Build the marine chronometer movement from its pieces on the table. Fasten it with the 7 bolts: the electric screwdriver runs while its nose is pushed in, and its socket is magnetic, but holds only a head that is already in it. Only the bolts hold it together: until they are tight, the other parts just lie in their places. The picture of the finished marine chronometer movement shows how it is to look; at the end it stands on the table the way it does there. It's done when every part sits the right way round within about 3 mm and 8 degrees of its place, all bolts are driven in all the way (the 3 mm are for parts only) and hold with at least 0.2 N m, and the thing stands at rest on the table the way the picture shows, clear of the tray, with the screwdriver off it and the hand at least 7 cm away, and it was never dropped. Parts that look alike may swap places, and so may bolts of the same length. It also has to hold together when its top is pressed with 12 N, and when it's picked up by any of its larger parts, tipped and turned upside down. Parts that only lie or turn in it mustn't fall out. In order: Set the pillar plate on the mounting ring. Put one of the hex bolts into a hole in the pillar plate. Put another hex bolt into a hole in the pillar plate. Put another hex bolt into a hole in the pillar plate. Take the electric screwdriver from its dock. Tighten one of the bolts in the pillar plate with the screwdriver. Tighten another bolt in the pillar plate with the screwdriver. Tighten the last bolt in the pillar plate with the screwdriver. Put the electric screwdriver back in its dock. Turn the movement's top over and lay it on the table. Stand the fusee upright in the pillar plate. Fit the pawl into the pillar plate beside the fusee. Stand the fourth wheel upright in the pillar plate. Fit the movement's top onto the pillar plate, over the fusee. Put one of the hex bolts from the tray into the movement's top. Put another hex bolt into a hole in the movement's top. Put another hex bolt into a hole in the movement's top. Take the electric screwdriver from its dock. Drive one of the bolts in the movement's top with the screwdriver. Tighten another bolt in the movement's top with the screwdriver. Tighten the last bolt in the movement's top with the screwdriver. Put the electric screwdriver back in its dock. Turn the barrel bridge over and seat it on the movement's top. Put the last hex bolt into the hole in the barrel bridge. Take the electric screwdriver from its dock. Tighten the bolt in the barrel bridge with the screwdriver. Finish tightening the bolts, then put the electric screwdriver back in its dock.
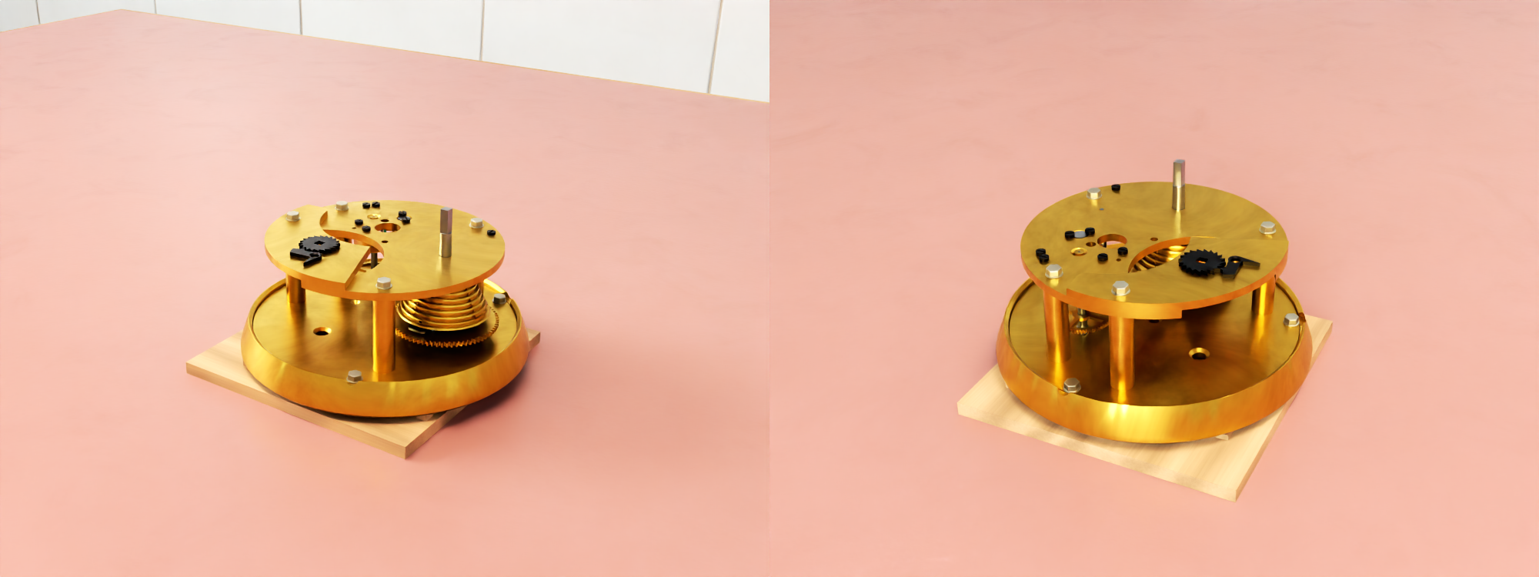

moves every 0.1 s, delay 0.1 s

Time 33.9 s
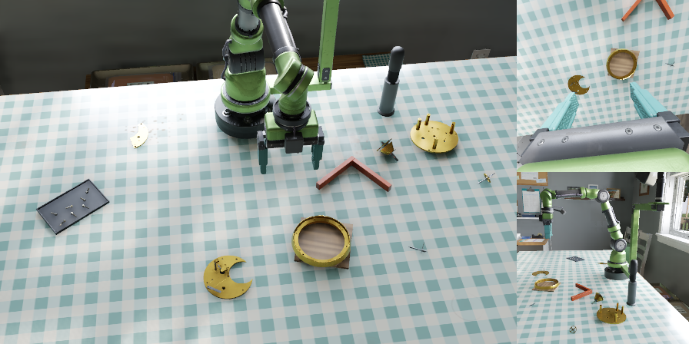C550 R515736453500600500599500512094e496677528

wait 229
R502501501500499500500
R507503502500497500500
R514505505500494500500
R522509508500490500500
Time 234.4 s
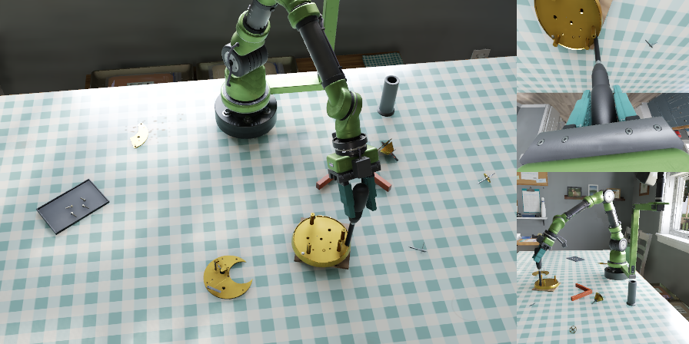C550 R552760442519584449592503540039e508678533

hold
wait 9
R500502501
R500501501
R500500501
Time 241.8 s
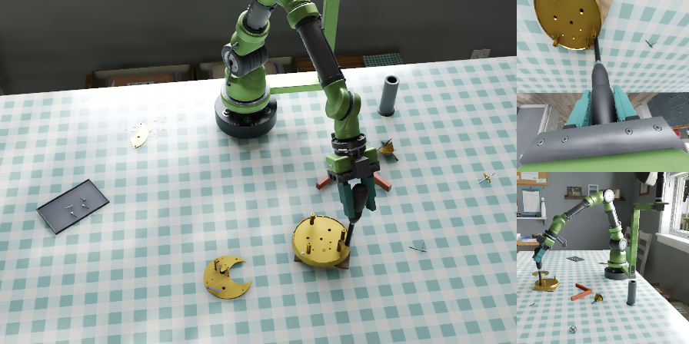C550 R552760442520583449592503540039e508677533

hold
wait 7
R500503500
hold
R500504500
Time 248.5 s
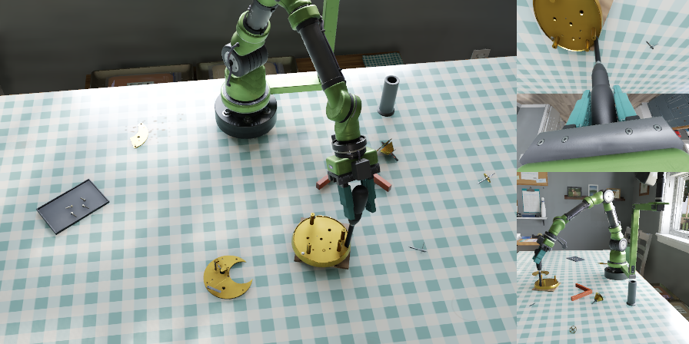C550 R552762442519583448592503540039e508678533

R500504500
hold
hold
hold
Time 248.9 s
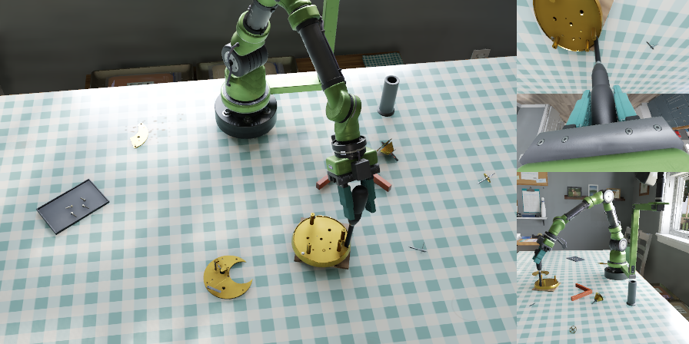C550 R552762442519583448592503540039e508678533

hold
R500504500
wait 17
R500503500
R500501500
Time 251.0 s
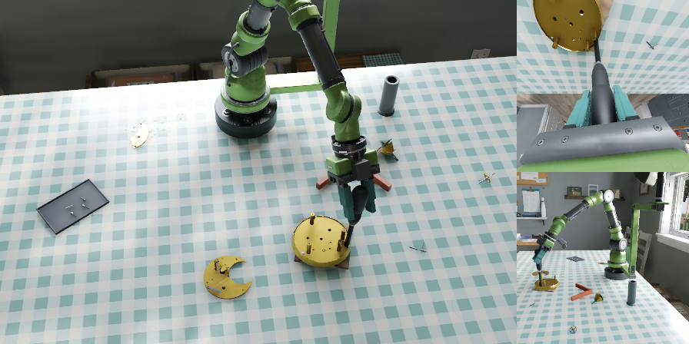C550 R552762442519583448592503540039e508678533

R500498500
R500494500
R500487500
R501479499
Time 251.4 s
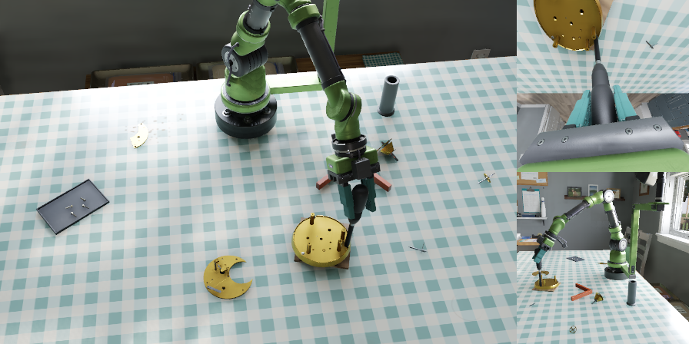C550 R552761442520583448592503540039e508678533

R501477499
R501480499
R501484500
R500489501
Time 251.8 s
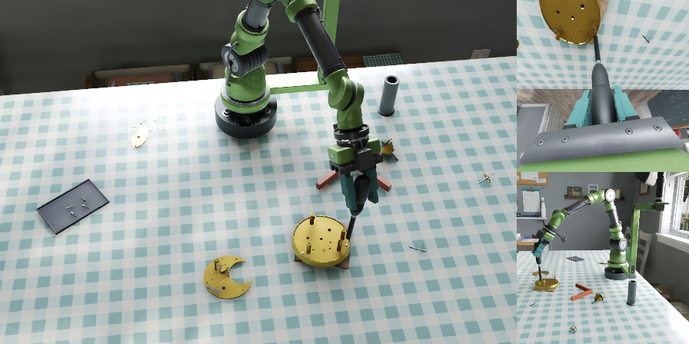C550 R552753442519584449592503540039e506677535

R497494504
R493496509499500499500
R487497515
R482497520499500499500
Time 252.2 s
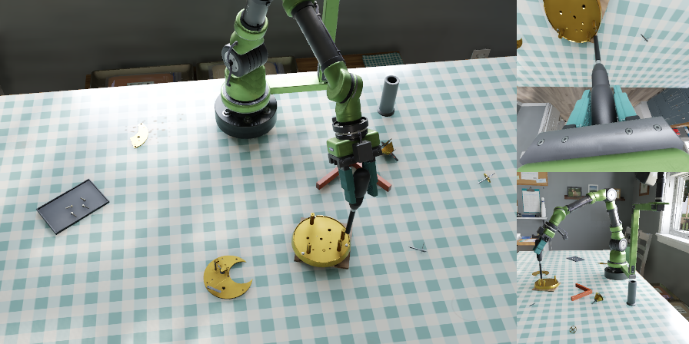C550 R551750444520583448592503540039e504675538

R476496525499500499500
R473496528498500499500
R474499528498500499500
R478503525499500498500
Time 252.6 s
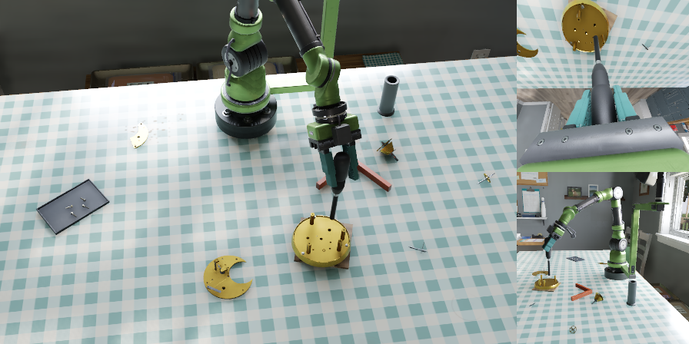C550 R541748454521581446592502540039e494672549

R483507519
R488510513
R494512506500500500500
R498512501
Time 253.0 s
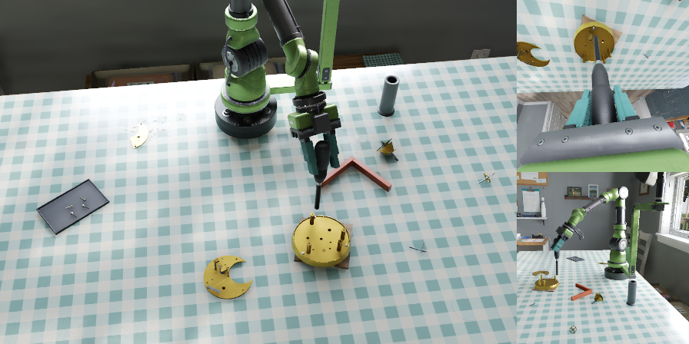C550 R534751463523580445592501540039e487672557

R500509499
R500506500
hold
hold
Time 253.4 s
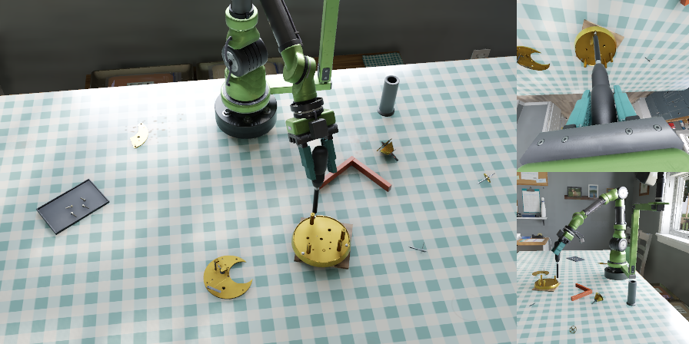C550 R533756463523580445592501540039e489672555

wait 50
R500500500
R500502499
R500504499
R500506499
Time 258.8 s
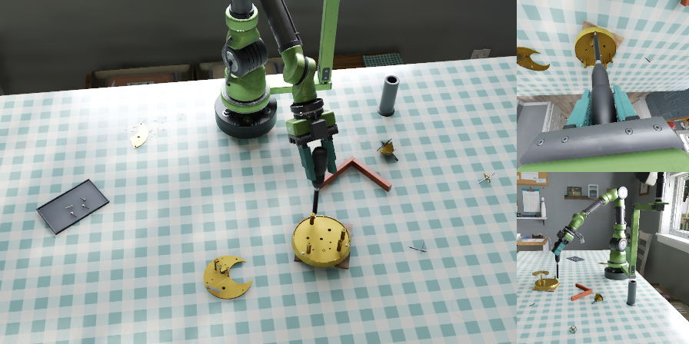C550 R533756463523580445592501540039e489672555

R500506499
R500505500
R500503500
R500503500
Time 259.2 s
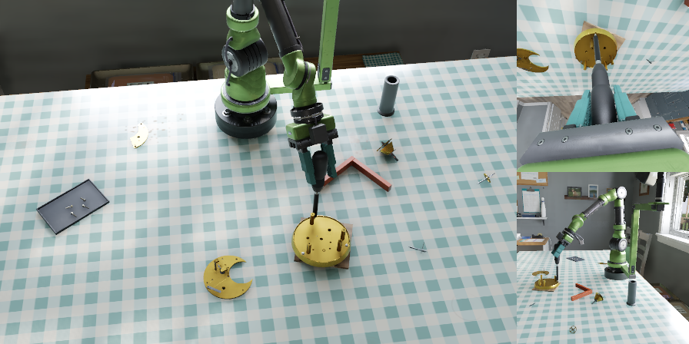C550 R533759463523580445592501540039e490672553

R500502500
R499504500
R500505500
R500505500
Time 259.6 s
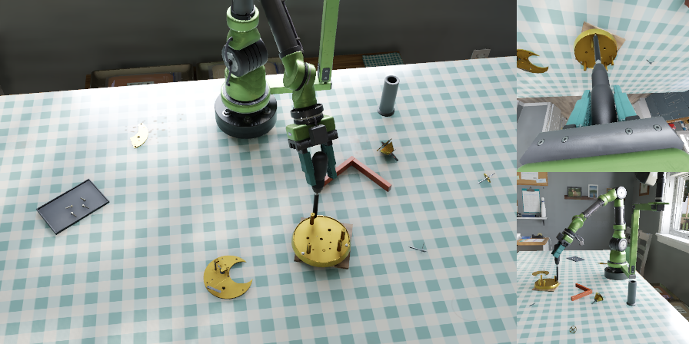C550 R533759463523580445592501540039e490672553

hold
R500504501
R500504500
hold
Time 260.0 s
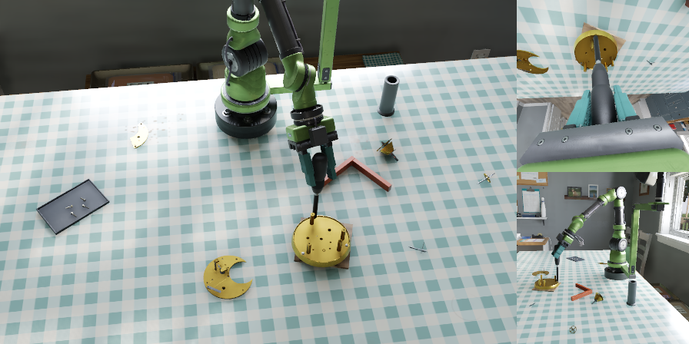C550 R533760463523581445592501540039e491672553

hold
hold
hold
hold
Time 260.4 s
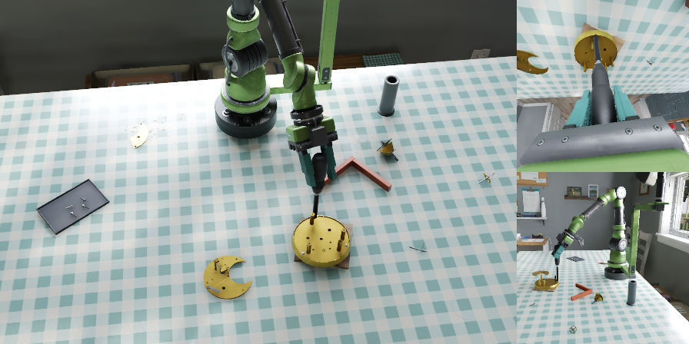C550 R533760463523581445592501540039e491672553

hold
hold
hold
hold
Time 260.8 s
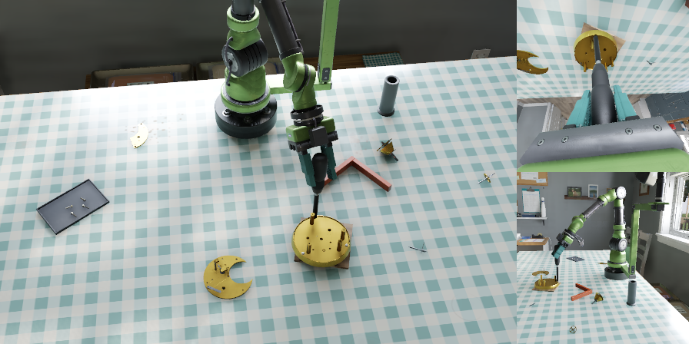C550 R533760463523581445592501540039e491672553

hold
hold
R500503500
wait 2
R500504500
hold
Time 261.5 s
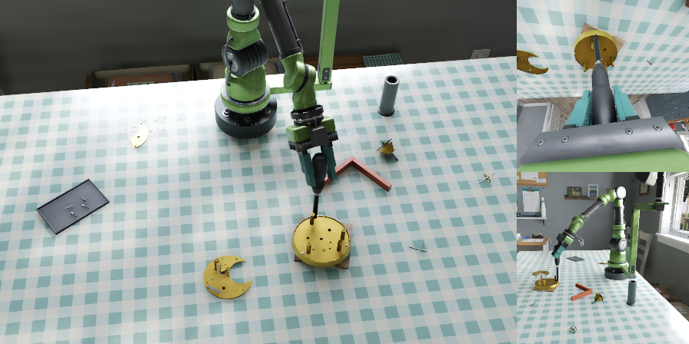C550 R533760463523581445592501540039e491672553

hold
hold
hold
R500504500
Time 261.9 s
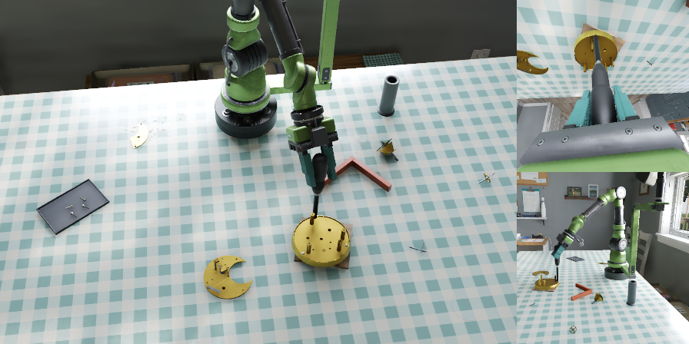C550 R533761463523581445592501540039e491672552

hold
hold
hold
hold
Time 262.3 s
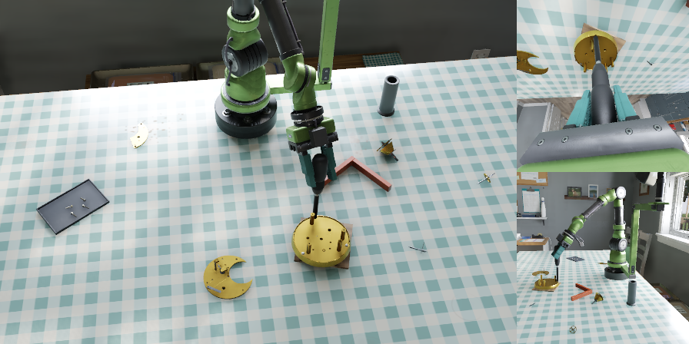C550 R533761463523581445592501540039e491672552

R500504500
hold
hold
hold
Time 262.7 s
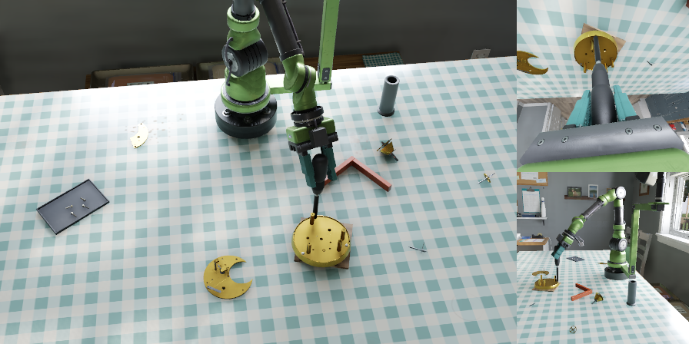C550 R533761463523581445592501540039e491672552

hold
hold
hold
hold
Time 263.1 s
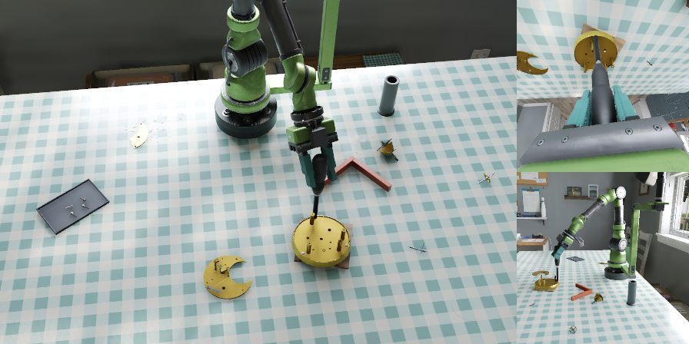C550 R533761463523581445592501540039e491672552

hold
hold
hold
hold
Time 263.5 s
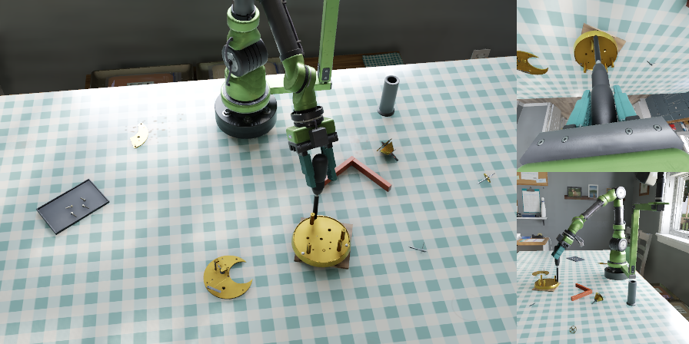C550 R533761463523581445592501540039e491672552

hold
hold
hold
hold
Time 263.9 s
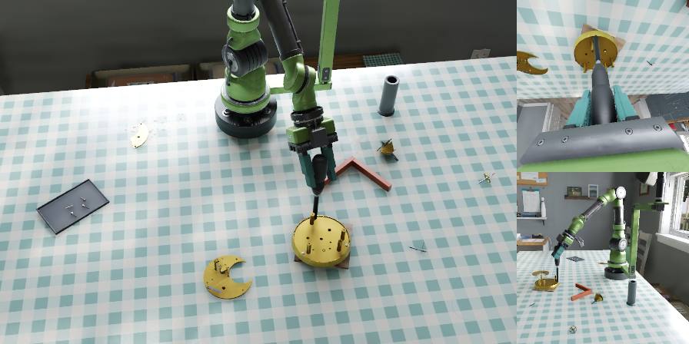C550 R533761463523581445592501540039e491672552

R500502501
R500500501
R500499501
hold
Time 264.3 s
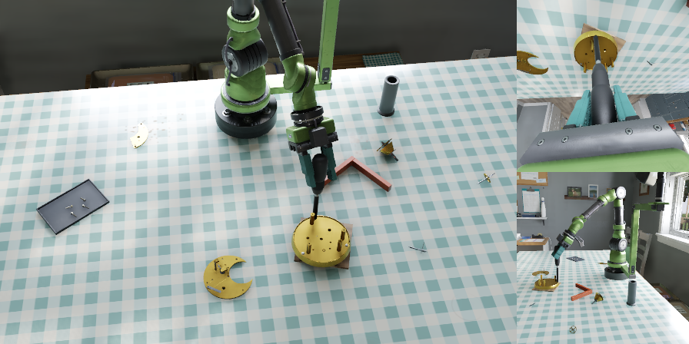C550 R533761463523580445592501540039e491672552

hold
R501500500
hold
hold
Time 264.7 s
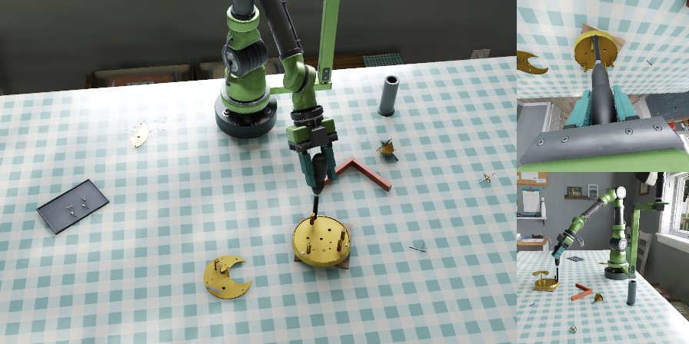C550 R533761463523580445592501540039e491672552

hold
hold
hold
hold
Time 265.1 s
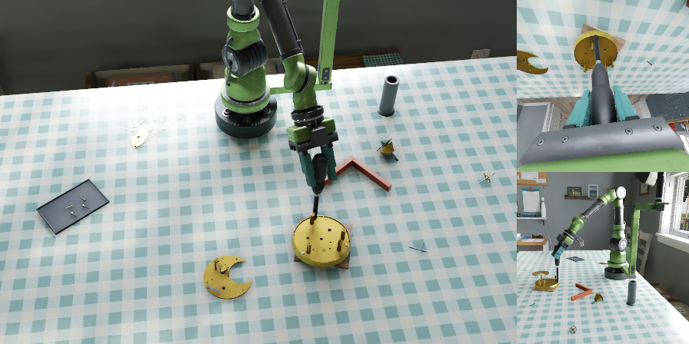C550 R534761463523580445592501540039e491672552

R500501500
R500502500
R500503500
R500504500
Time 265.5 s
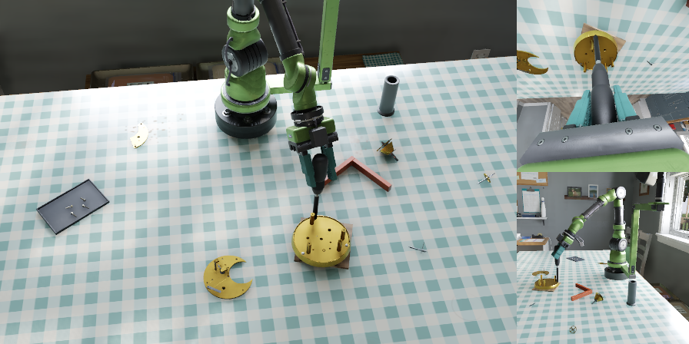C550 R534761463523580445592501540039e491672552

R500504500
R500504500
R500505500
hold
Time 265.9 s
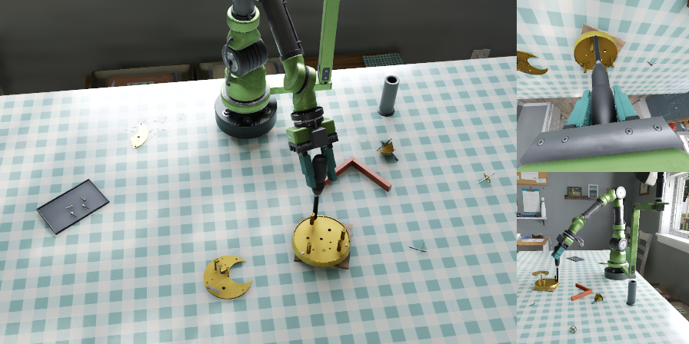C550 R534762463523580445592501540039e491672552

hold
hold
hold
R500503499
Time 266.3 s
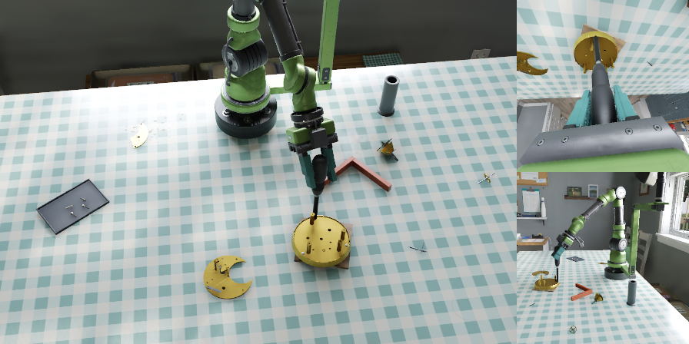C550 R534762463523580445592501540039e491672552

hold
hold
R500504500
hold
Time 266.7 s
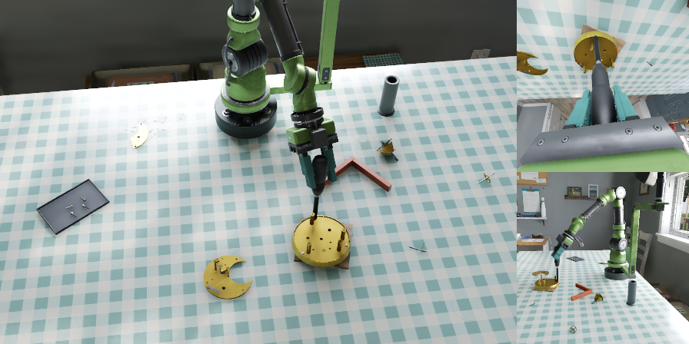C550 R534762462523581446591501540039e492672552

hold
hold
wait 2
R499504500
hold
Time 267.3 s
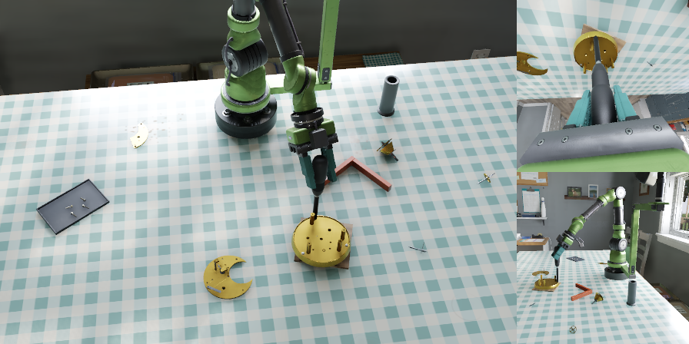C550 R534762463523581445592501540039e492672552

hold
hold
hold
hold
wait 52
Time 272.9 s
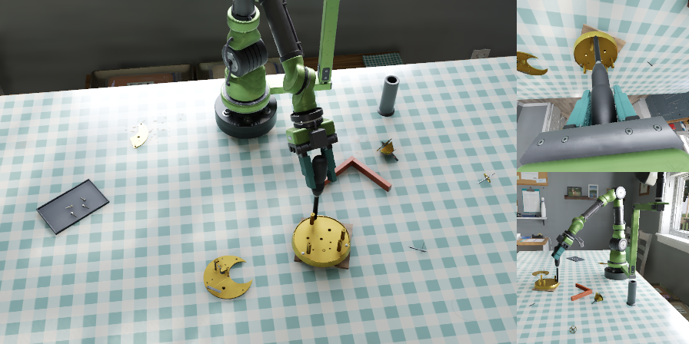C550 R533762463523580445592501540039e492672552

hold
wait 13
R499503500
R499501500
R499499500
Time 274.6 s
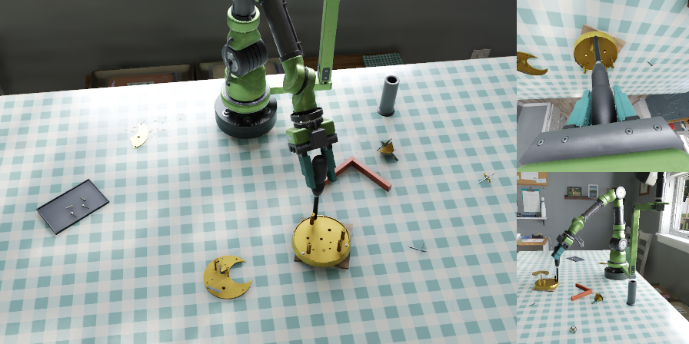C550 R533762463523580445592501540039e491672552

R499496500
R500490500
R501482500
R501478500
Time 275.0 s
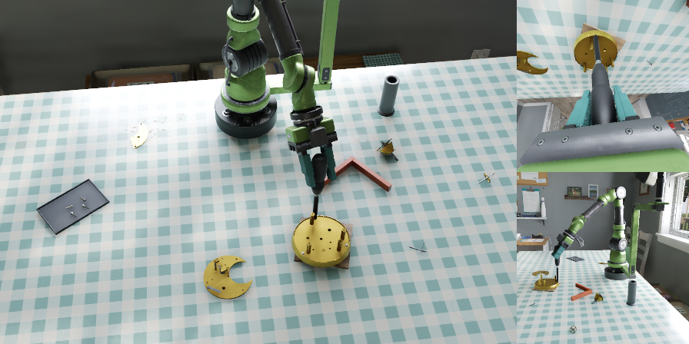C550 R533760463523580445592501540039e491672553

R500479501
R500483501
R500488500
R502493502500499501500
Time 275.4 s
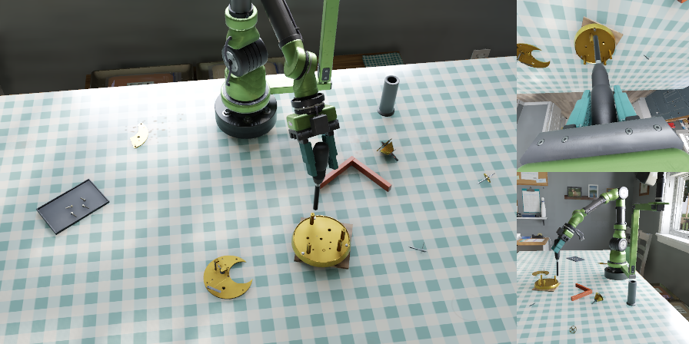C550 R534751463523580445592501540039e488672557

R505497505501497502500
R511498509502493504500
R516497513503490506500
R520496518503487507500
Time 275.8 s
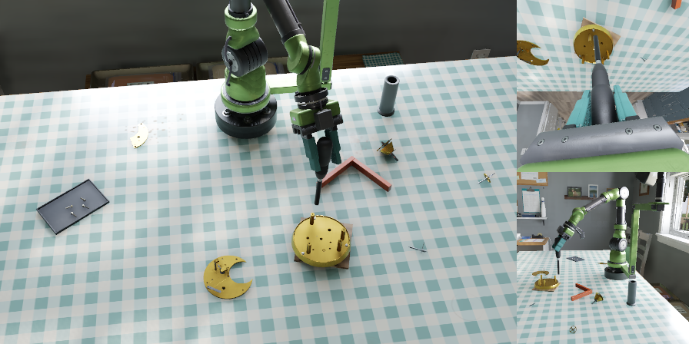C550 R536750465523582448589503545039e487672557

R522496522504485507500
R523495522505484507500
R524495522505483507500
R523495523504483507500
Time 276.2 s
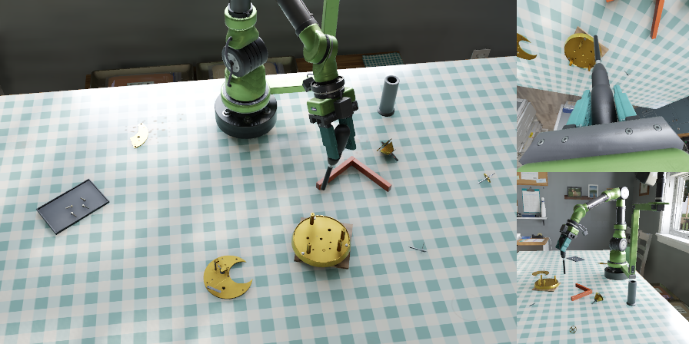C550 R545748474524588458577509563039e488672557

R521496524504483506500
R521497525504483506500
R520497524504483505500
R519496524505483504500
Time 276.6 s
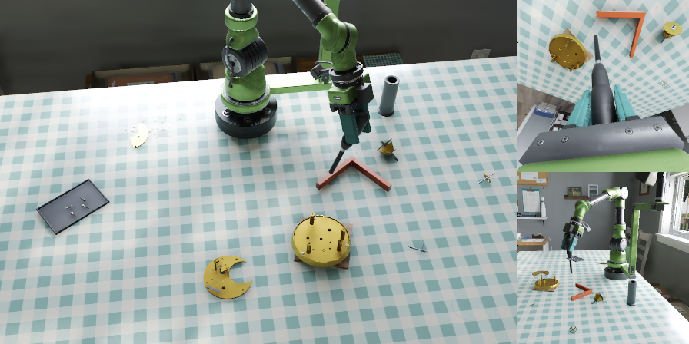C550 R556746486524593471554511583039e490672556

R519495526505482504500
R519495527504482503500
R519495527504482503500
R518494527504482502500
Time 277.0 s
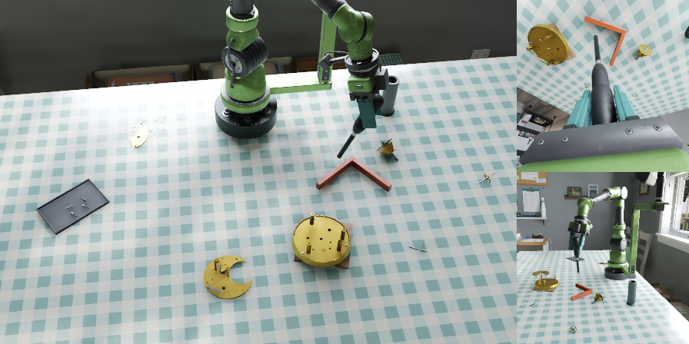C550 R563745496525595483533508594039e491672555

R516494527504483502500
R516495528505482501500
R516496529505482500500
R515496529504482500500
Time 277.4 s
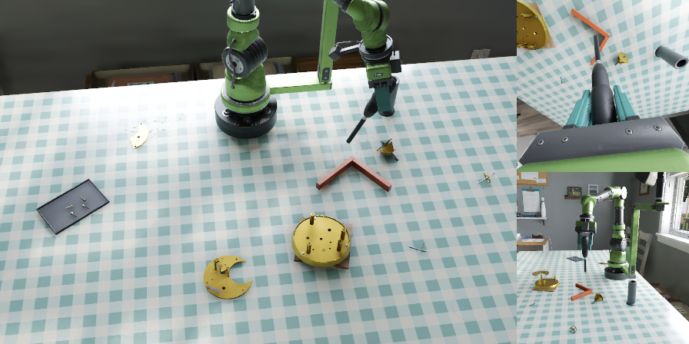C550 R571742508525597496506503600039e493672554

R514495529504482499500
R513495529504482498500
R513495530504482498500
R512495531504482498500
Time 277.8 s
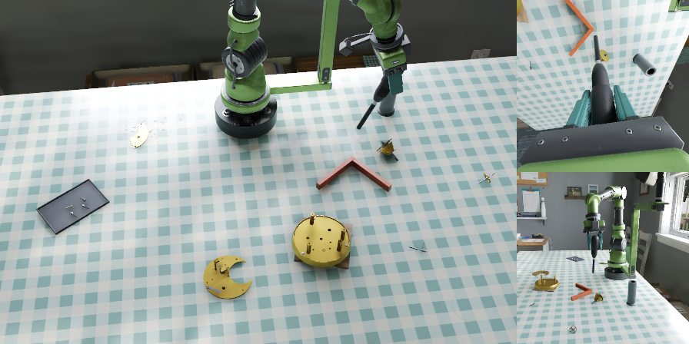C550 R578741522526596511475496597039e496672553

R511495531505482497500
R509494531504482496500
R508493530504483496500
R509494531504483495500
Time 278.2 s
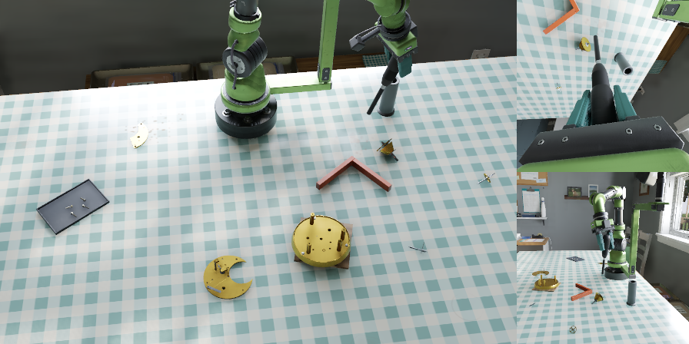C550 R582738536526594524449492586039e497672553

R509495532504483495500
R508495531504483494500
R507495531505483494500
R506495531505484493500
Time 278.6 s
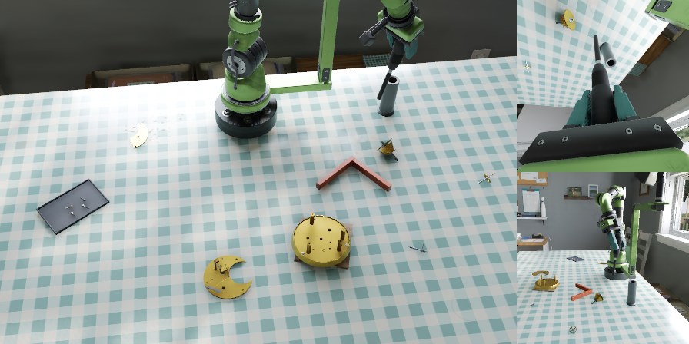C550 R586736550526590536428493569039e498672553

R505495530504484492500
R503494527503486493500
R503494523503488494500
R503495518503491495500
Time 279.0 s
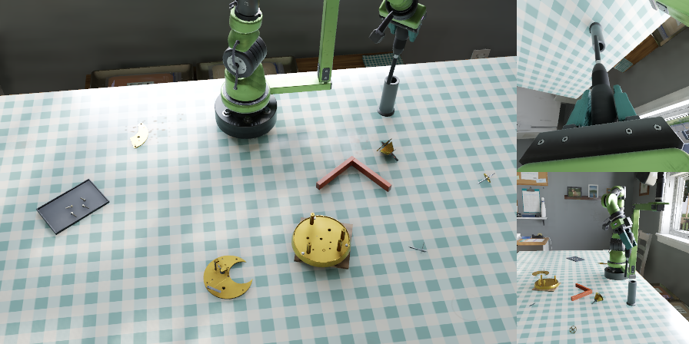C550 R587735561525585546415497553039e498672554

R502497512502494497500
R501499506
hold
hold
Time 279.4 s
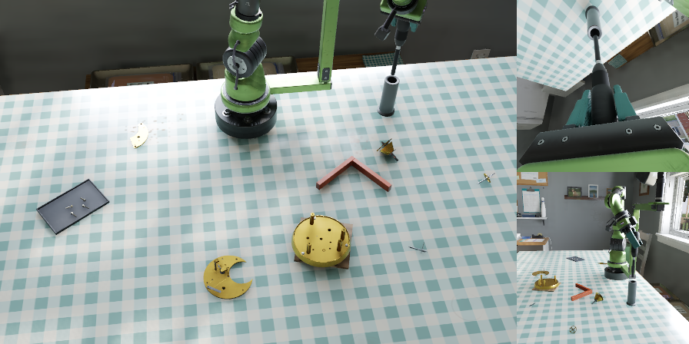C550 R588734567525582551410500544039e499672554

hold
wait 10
R500501500
R500504500
R500508500
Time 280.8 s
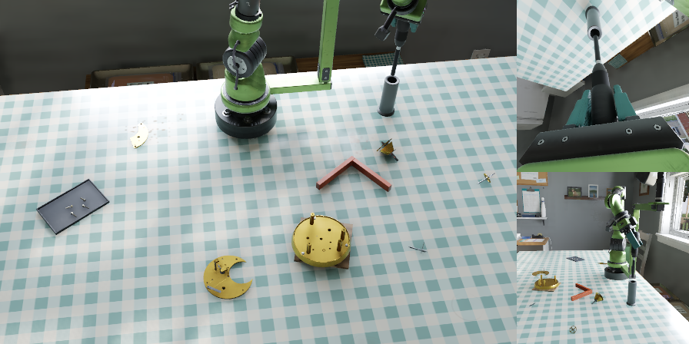C550 R588734567525582551410500544039e499672554

R500512500
R500517500
R500521500
R500526500
